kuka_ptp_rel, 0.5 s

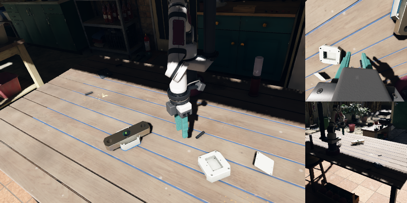R joints -24 38 91 -17 61 41, 403 178 114, -2 -2 -100, -54 -84 2, 31. Camera 872 454 650, -63 -51 -59, -54 83 -14

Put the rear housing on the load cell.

PTP_REL {A1 -8.92, A2 9.96, A3 -10.30, A4 -0.38, A5 0.68, A6 13.38}
GRIP(28.0)
